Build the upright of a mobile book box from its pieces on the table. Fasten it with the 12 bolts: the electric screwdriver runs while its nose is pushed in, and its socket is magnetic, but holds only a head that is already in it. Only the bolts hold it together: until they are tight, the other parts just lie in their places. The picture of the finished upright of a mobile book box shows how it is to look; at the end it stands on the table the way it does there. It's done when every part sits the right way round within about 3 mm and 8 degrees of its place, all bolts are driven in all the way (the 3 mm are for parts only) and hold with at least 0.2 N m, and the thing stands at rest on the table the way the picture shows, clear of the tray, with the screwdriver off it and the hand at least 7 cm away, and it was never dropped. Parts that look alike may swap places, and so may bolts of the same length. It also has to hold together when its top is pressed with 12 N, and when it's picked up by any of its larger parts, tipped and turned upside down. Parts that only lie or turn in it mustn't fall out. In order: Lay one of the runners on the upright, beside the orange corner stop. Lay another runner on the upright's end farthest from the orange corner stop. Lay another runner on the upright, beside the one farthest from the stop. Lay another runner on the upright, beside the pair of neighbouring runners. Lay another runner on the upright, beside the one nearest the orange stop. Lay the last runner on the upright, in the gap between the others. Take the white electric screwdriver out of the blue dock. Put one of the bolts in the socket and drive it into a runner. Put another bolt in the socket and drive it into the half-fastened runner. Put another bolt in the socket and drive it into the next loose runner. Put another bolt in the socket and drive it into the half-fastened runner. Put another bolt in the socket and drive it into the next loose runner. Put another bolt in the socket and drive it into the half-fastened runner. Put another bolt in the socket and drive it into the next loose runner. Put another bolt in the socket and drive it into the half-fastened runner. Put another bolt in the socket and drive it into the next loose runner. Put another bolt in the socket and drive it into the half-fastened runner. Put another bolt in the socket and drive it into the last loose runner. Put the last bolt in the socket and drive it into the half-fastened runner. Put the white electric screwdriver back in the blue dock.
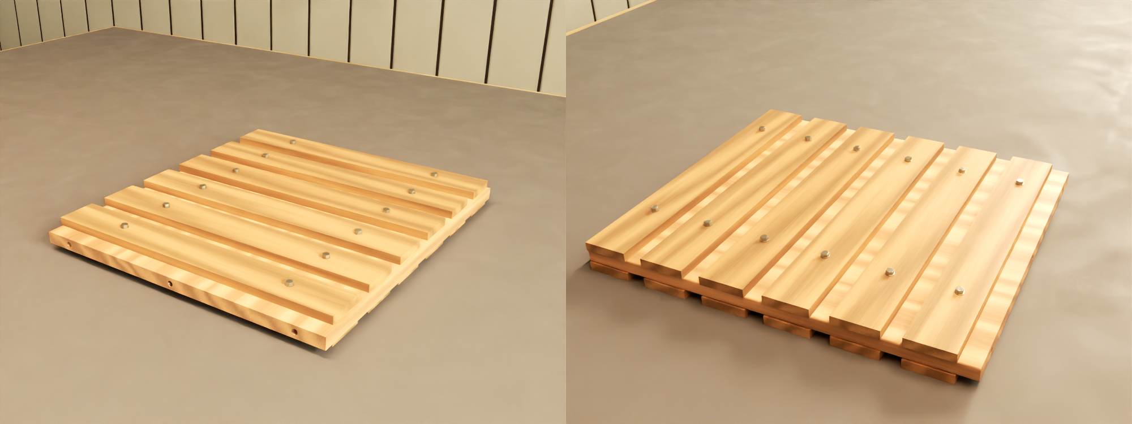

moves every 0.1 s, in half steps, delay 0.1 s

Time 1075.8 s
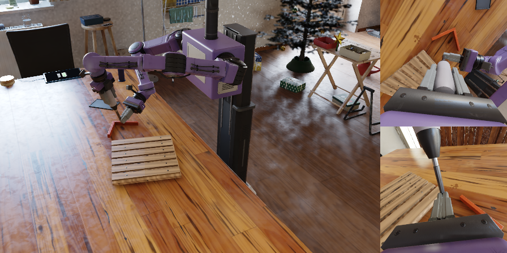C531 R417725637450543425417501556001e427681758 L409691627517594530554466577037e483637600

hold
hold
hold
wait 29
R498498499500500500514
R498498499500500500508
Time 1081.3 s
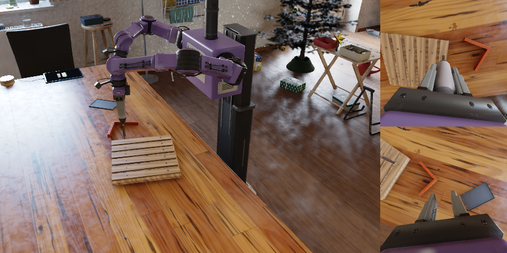C531 R402695695482594472418501557036e439650788 L422701619498600500490500599037e497629585

R468440597537500474500
R473448582532500476504
R479458561525500482500
R488470540518500488500
R493482521511500494500
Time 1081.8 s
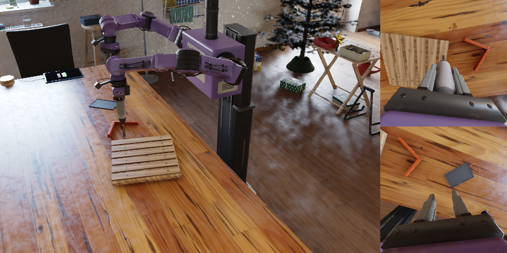C531 R395683714500600496418502557040e438643786 L422702619498600500490500599037e497629585

hold
hold
hold
hold
hold
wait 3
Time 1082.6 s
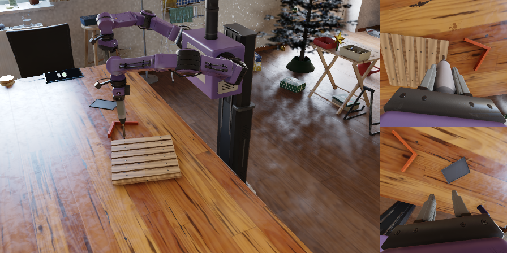C531 R395683715501600499418502557040e438642785 L422702619498600500490500599037e497629585

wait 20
L500502500
L500504500
L499508497
L499510497
L500510500
L502508501
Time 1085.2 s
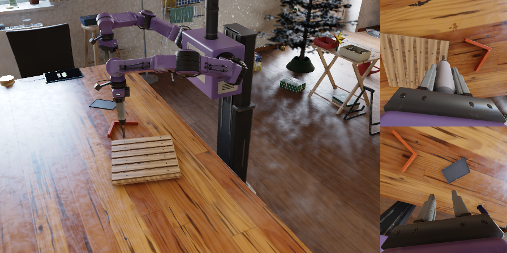C531 R395683715501600499418502557040e438642785 L421704618498600500490500599037e496630585

L502504501
L500502500
L500500500
L500500500
L500500500
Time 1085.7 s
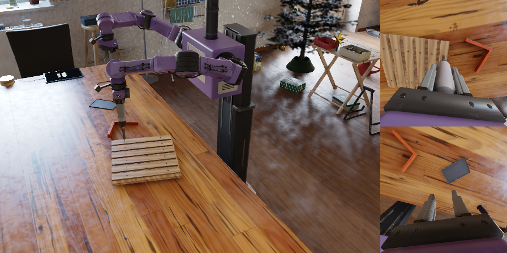C531 R395683715501600499418502557040e438642785 L421705618498600500490500599037e496630585

hold
hold
L503498499
L503500499
hold
L502504501
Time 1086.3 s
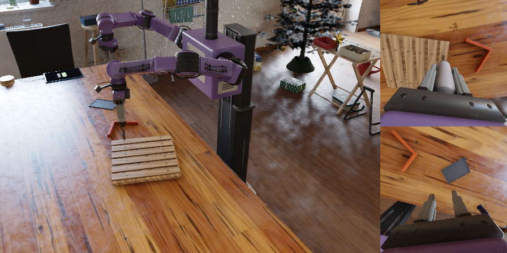C531 R395683715501600499418502557040e438642785 L421706618498600500490500599037e496631584

L502508501
L502512501
L502512501
hold
hold
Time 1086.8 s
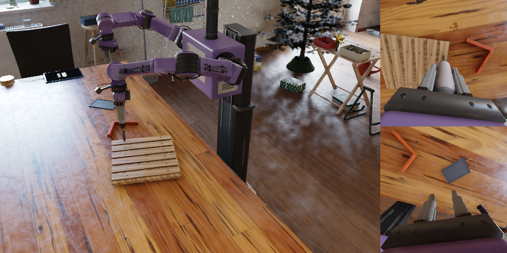C531 R395682715501600499418502557040e438642785 L422707618497600500490500599037e496632584

L500498500
hold
L501498498
hold
hold
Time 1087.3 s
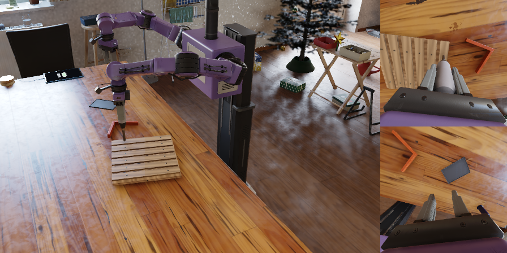C531 R395683715501600499418502557040e438642785 L421707618497600500490500599037e496632584

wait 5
L502502501
L503504499
L502508501
L502510501
L502510501
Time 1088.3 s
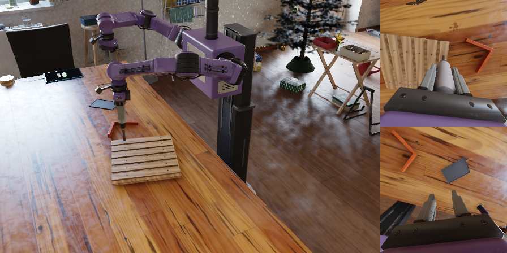C531 R395682715501600499418502557040e438642785 L422708618497600500490500599037e496632584

L503510499
hold
L501508498
hold
hold
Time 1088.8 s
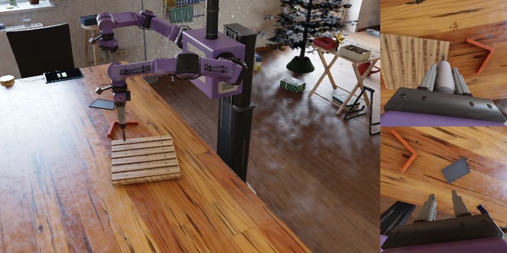C531 R395682715501600499418502557040e438642785 L422708618497600500490500599037e496632584

L500508500
hold
hold
L501508498
hold
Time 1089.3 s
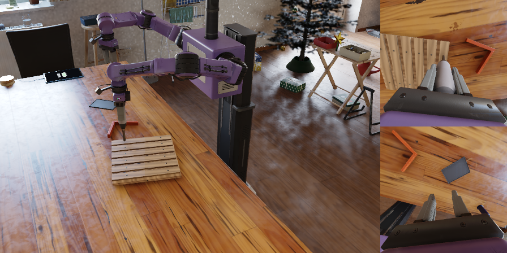C531 R395682715501600499418502557040e438642785 L422708618497600500490500599037e495632584

L501508498
L501508498
L499508497
hold
L499508497
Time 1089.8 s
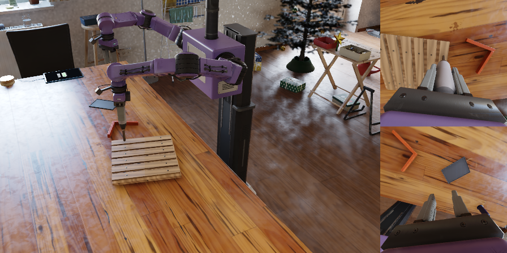C531 R395682715501600499418502557040e438642785 L421709618497600500490500599037e495632584

hold
hold
L499508497
L499510497
hold
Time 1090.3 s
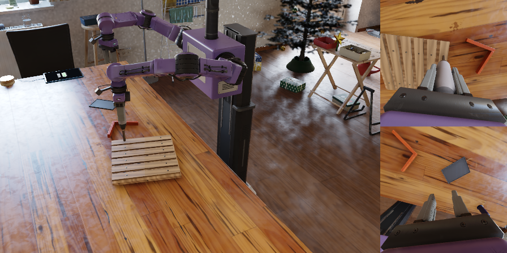C531 R395682715501600499418502557040e438642785 L421709618498600500490500599037e495633584

L501508498
L501508498
hold
hold
L501508498
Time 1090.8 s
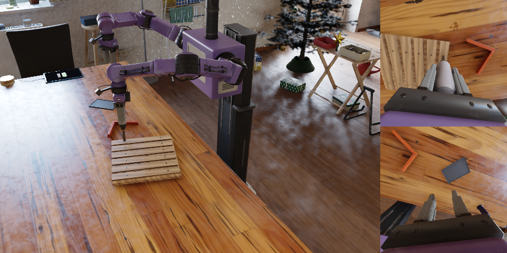C531 R395682715501600499418502557040e438642785 L421709618497600500490500599037e495633584

hold
L501510498
hold
hold
hold
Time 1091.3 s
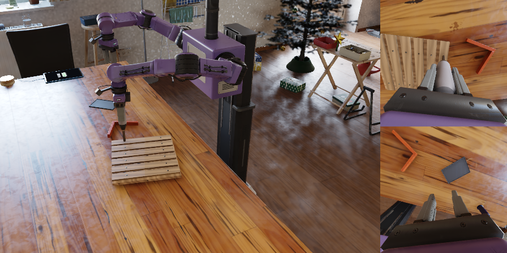C531 R395682715501600499418502557040e438642785 L422709618497600500490500599037e495633584

hold
hold
L500508500
hold
hold
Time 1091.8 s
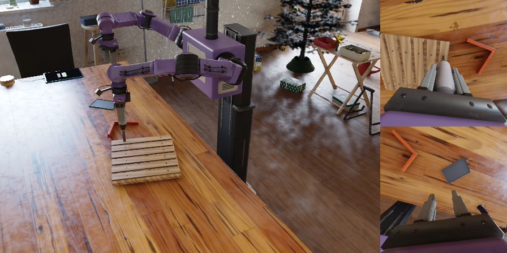C531 R395682715501600499418502557040e438642785 L421709618497600500490500599037e495633584

hold
hold
hold
hold
hold
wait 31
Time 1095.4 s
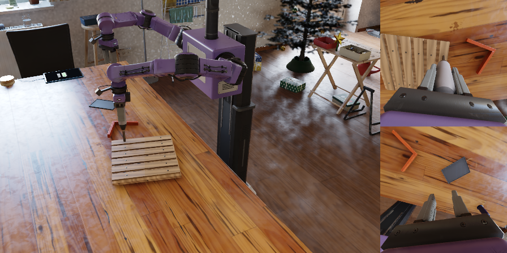C531 R395682715501600499418502557040e438642785 L421709618497600500490500599037e495633584

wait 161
L501494498
L501476498
L497450501500506500500
L489424506498514499500
L471408518498532499500
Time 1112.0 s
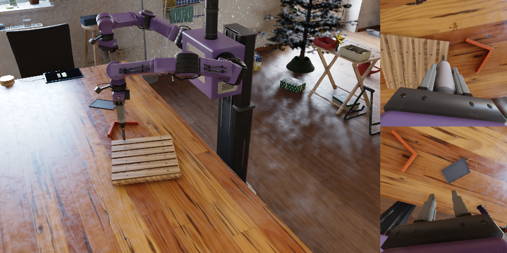C531 R395682715501600499418502557040e438642785 L420701619498600500495500600037e496630585

L451406534498550499500
L440416540499560497500
L437426541498558499500
L450442531500546500500
L465458522500534500500
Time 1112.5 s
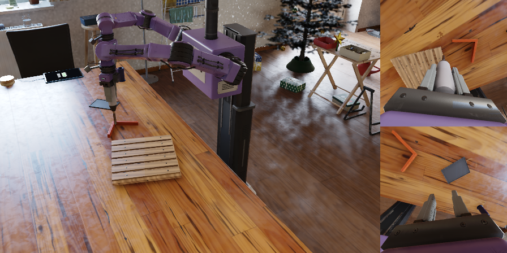C531 R395683715501600499418502557040e438642785 L409686626499600500531501595037e488626599

L480474511500520500500
hold
hold
hold
hold
hold
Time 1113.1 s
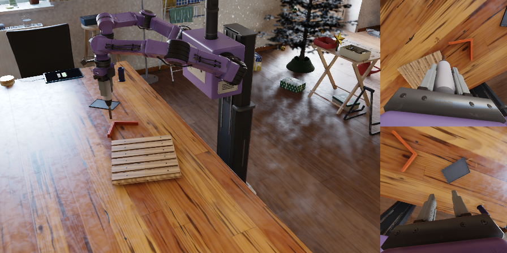C531 R395683715501600499418502557040e438642785 L406683627499600500539501592037e486626603

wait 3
B500500499
R502500505 L500498504502502501500 B500500494
R503500514500502500500 L495498513502504501500 B500500486
R506500528500506500500 L488498528500506500500 B500500476
R508500542500508500500 L483496541498508499500 B500500467
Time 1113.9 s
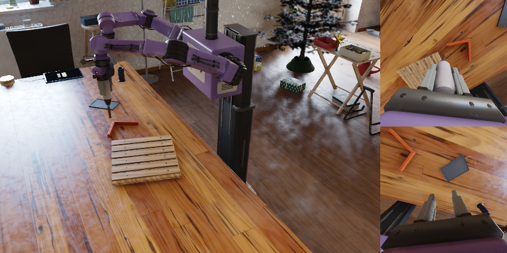C531 R397683724501600499422501562040e442643790 L402683636499600501546500589037e482627606

R512500550500510500500 L482496549497510501500 B500500459
R514498549500510500500 L484496548499510502500 B500500452
R515498543500510500500 L488496545499508502500 B500500445
R517498537500508500500 L492496540502508501500 B500500439
R518498536500508500500 L495496539500508500500 B500500433
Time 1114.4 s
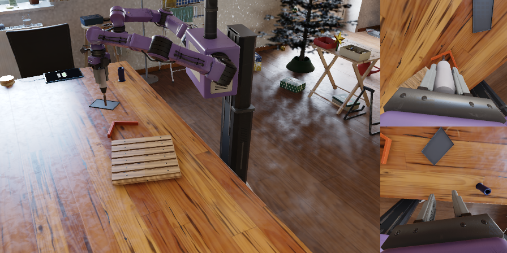C531 R408682756501600499439501579040e468646811 L392683669499600500565501576037e465629627

R518500534500508500500 L497498538500508500500 B500500427
R518500529500506500500 L500498537500506500500 B500500423
R518500525500506500500 L502498531500506500500 B500500420
R518498518 L503496523 B500500417
R516498513500504500500 L503496519500504500500 B500500415
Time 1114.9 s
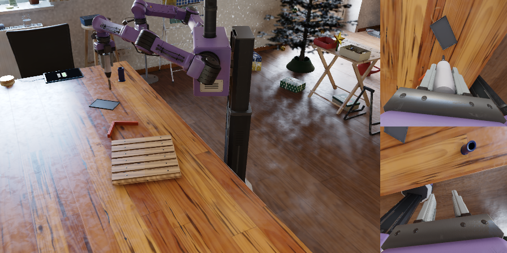C531 R435683794500600498468502595040e510649827 L392683717500600501586500550037e451632656

R513498510 L503496514 B499500414
L504496510 B499500415
R506498502 L503496503501502503500 B500500416
R501498498 L502496496 B500500418
R495498496 L497498492502500501500 B500500420
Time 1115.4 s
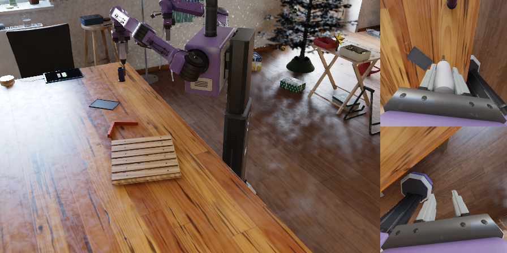C531 R473683821499600498499502600040e553650828 L408683761499600501598501520037e445632686

R492498494 L496496488500498500500 B500500424
R488498493500498500500 L494496484500496500500 B500500429
R480500490500496500500 L489496480500496500500 B500500435
R474500489501494498500 L484496476500494500500 B500500441
R470498490503494499500 L480496474500494500500 B500500447
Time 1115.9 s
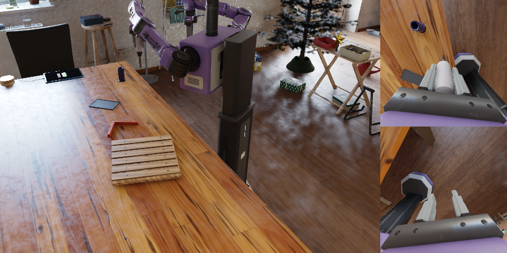C531 R506683832500600498524502597040e584648820 L428683790499600501600501496037e443631706

R467498491502492501500 L477498473500492500500 B500500454
R463498489500492500500 L476498470501492498500 B500500462
R461500490500492500500 L473498467501492498500 B500500471
R454500490500492500500 L467496465500492500500 B500500480
R453500489500490500500 L463496463500492500500 B500500488
